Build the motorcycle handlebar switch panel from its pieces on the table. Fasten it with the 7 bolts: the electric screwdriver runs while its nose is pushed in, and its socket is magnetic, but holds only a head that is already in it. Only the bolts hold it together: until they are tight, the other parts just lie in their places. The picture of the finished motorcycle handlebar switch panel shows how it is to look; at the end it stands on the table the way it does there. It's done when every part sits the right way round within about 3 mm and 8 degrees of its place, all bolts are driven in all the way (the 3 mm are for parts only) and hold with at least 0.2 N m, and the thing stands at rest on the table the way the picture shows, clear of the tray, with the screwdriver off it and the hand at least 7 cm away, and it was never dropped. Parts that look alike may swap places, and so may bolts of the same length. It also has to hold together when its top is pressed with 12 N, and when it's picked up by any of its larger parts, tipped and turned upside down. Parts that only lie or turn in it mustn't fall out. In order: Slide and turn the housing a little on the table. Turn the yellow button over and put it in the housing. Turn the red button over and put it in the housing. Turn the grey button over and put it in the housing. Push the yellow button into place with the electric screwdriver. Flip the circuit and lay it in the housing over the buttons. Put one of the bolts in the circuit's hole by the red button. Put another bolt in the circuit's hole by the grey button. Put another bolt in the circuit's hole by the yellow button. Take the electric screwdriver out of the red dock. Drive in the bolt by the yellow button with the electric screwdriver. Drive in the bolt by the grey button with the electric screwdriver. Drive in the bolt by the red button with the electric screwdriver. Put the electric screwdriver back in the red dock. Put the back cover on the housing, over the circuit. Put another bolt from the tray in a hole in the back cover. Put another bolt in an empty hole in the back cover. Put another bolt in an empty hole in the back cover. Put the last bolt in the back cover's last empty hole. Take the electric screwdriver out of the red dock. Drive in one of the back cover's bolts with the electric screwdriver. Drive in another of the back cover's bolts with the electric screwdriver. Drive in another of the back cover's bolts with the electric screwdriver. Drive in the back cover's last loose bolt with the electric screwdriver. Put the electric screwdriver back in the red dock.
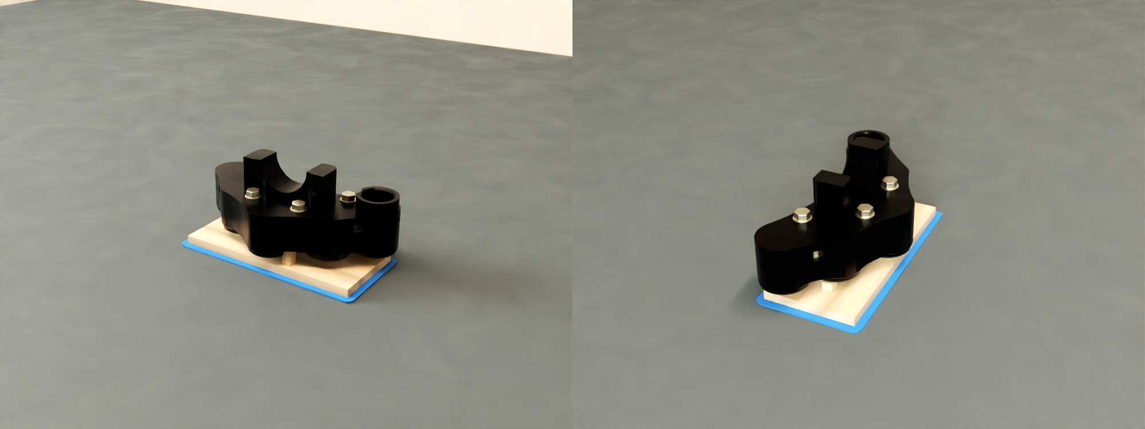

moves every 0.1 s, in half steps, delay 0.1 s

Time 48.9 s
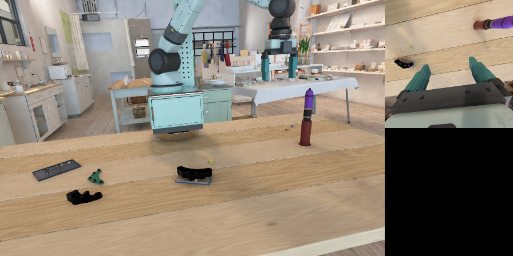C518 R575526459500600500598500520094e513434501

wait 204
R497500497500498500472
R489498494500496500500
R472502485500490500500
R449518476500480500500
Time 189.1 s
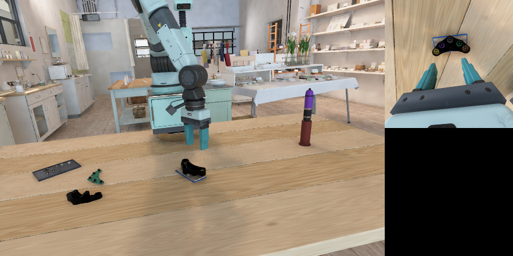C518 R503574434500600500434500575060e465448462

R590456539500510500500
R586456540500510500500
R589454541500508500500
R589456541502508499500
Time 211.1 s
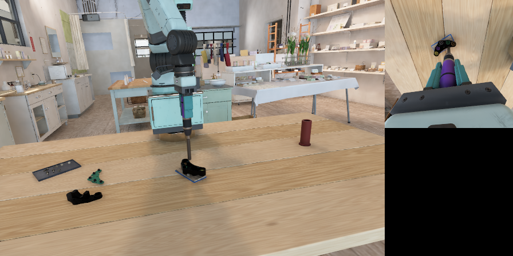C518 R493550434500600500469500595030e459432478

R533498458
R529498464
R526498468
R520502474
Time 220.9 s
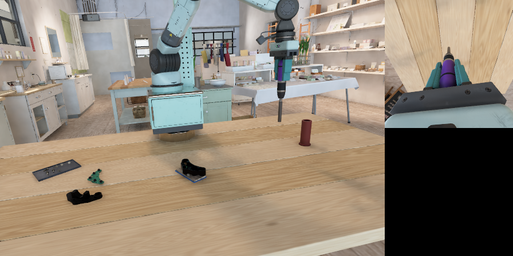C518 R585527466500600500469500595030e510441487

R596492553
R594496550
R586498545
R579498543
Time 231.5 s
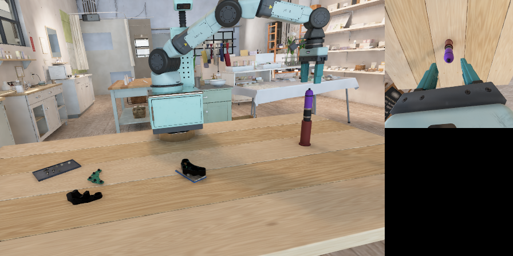C518 R616534483500600500468500595056e536461495

R477492492
R448496485501500497500
R418506480502498495500
R400514472503498492500
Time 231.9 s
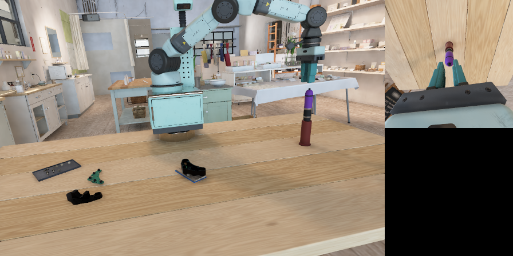C518 R608533481502600500468501595017e527452491

R395518470503498492500
R395520470504498494500
R395520472504498494500e417456476
R395520472504498494500
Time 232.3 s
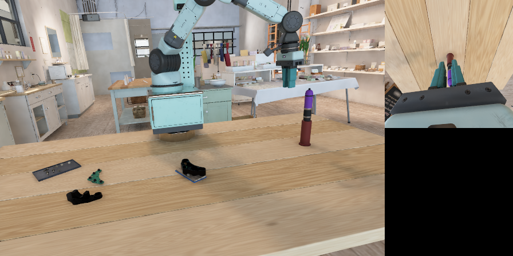C518 R587537476507600502467500594017e509440486

R395518470501498493500
R395518472501498493500
R395520472504498494500
R397524471504498494500
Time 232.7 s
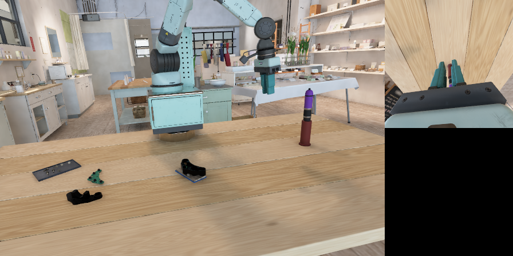C518 R562542469513599504466501594017e492433484

R399526470504498494500
R396526469504500494500
R398524469504500494500
R397524471502498495500
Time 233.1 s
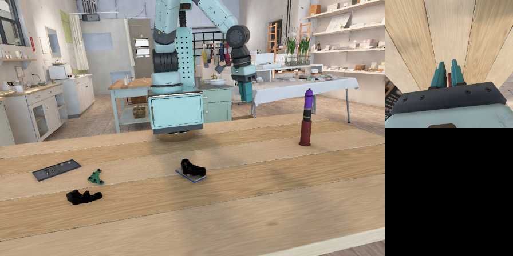C518 R543546464517598506465500594017e477431481

R393524473501498493500
R396524474501498493500
R396524474504498494500
R398526473504498494500
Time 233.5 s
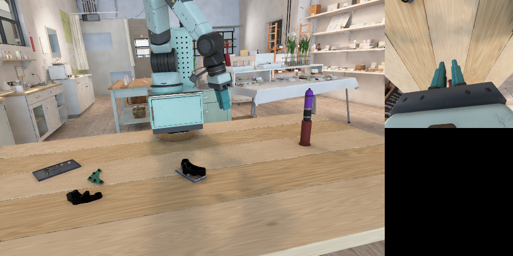C518 R519552458523597509463500593017e460432478

R399526470504498494500
R393530473502500495500
R395528476502498495500
R396528478501498493500
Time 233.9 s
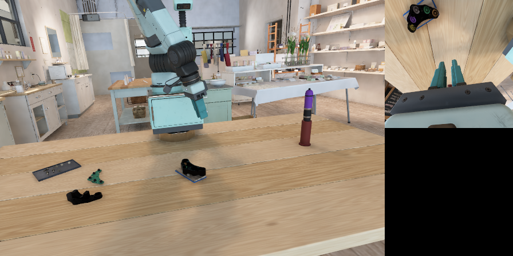C518 R500557453527596511463500593017e441437477

R401528476503498492500
R401530474504500494500
R397534471502500495500
R395534470502498495500
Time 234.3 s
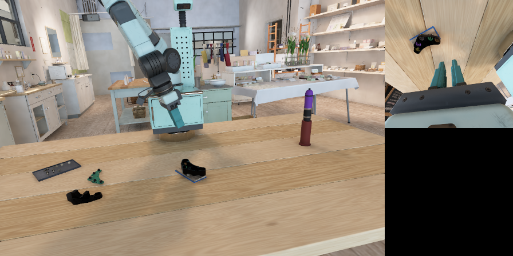C518 R478563448532594513462500592017e422446478

R397534471502498495500
R399534470504498494500
R400534472504498494500
R398534473502500495500
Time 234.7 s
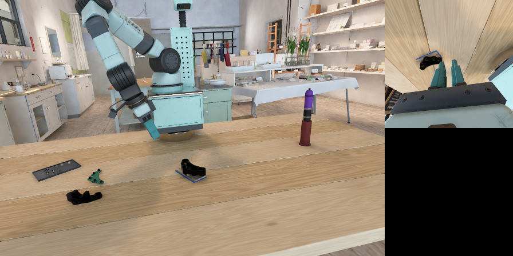C518 R457570443536592516460500592017e406458481

R398536473502500495500
R402536472502498495500
R402536472504498494500
R402534472504498494500
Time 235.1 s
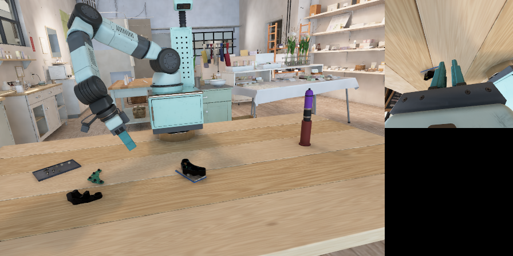C518 R436578437540590518459500591017e396470484

R401532474502498495500
R409530475502498495500
R415532477502500495500
R431532481502500495500e485564495
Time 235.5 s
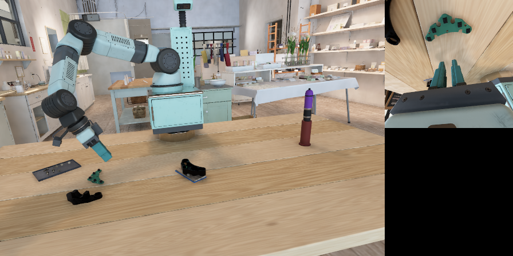C518 R416584432544588521458500591017e391484484

R449532487
R468528491
R487520495
R497512497500500500500
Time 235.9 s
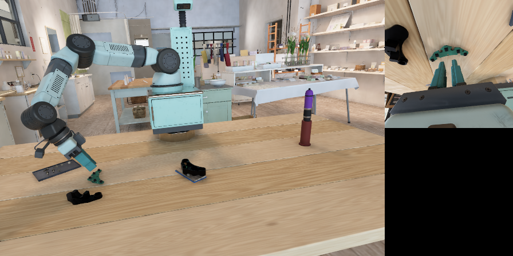C518 R407590430546586521458500591017e390492482

hold
hold
hold
hold
hold
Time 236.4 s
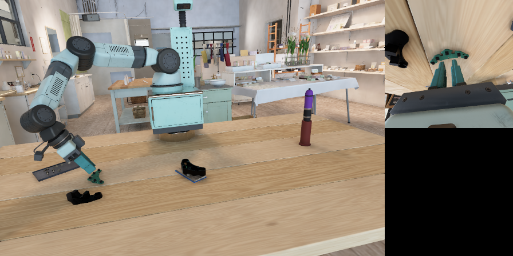C518 R406591430546586521458500591017e390493482

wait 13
R498506501
R498512501
R497518499
R497518499
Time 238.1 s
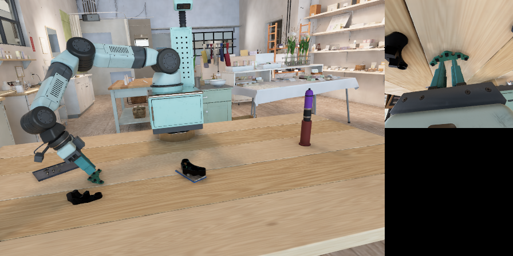C518 R406593430546586521458500591017e390495482

R497518499
R500516500
R500512500
R500508500
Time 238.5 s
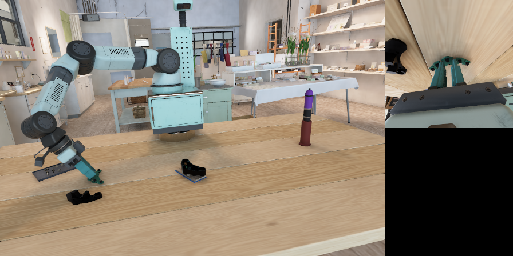C518 R406597430546586521458500591017e390497481

hold
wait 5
R500500500500498500496
hold
R500500500500500500500
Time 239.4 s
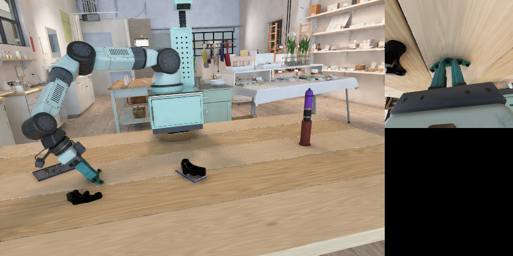C518 R406597429545586522457500590017e390498481

hold
R500500500500500500497
hold
R500500500500500500497
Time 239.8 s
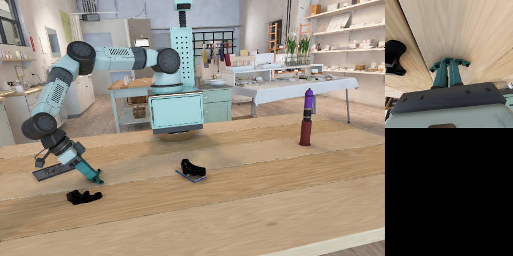C518 R406597429545586522457500590010e390498481

hold
hold
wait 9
R500492500499500503500
R503480501
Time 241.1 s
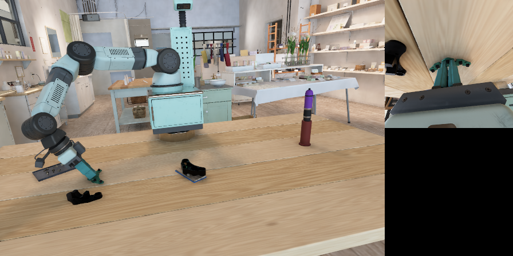C518 R406597430545587521458500591007e390497481

R513472495493508514500
R528472489488516529500
R539478484483522544500
R544486482482524551500
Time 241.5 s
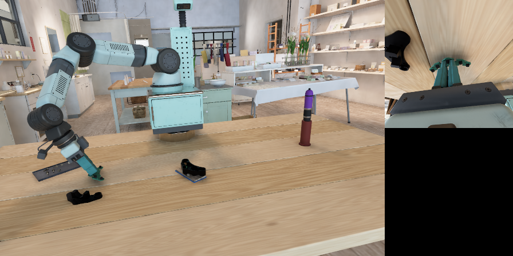C518 R411592427529595511466499594007e394481481

R546492481483524553500
R542496482487524551500
R544494482489526552500e664430415
R539492484492526549500
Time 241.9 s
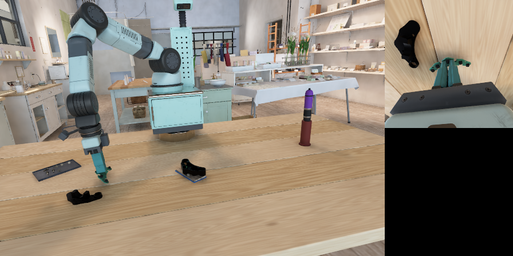C518 R419591424498600500481499598007e420462466

R543492484493524551500
R541492485495524552500
R544492486497524555500
R546494485500526556500
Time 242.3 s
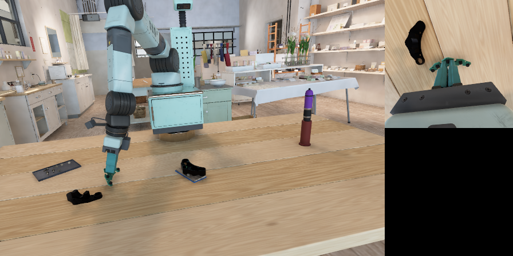C518 R427589421463593500499500600007e459461453

R547496487504528557500
R548498491507528558500
R552498494509526559500
R550498495513526557500
